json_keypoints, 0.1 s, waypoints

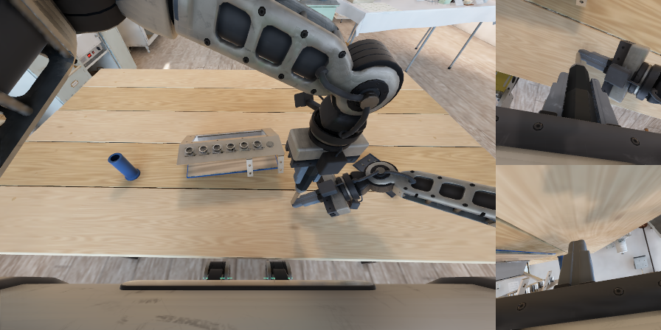R 298 -139 35, -7 82 -57, -100 -9 0, 0. L 298 -125 185, 0 0 -100, 10 -99 0, 28. Base. Head 0 55. Camera 112 0 492, 57 0 -82, 0 -100 0
{"right": {"points": [307.3, -237.0, 103.6, 308.4, -138.2, 34.9, 288.4, -140.0, 34.9]}, "left": {"points": [297.5, -124.9, 304.5, 300.2, -149.1, 184.6, 295.4, -101.4, 184.5]}, "base": [0.0, 0.0, 0.000], "head": [0.000, 0.961]}

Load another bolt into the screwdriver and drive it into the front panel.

{"right": {"points": [306.6, -236.2, 103.8, 307.9, -137.8, 34.4, 287.9, -139.6, 34.4]}, "left": {"points": [297.9, -125.0, 305.5, 297.9, -135.2, 185.5, 297.3, -115.0, 185.5]}, "base": [0.3, 0.1, 0.001], "head": [-0.003, 0.954]}
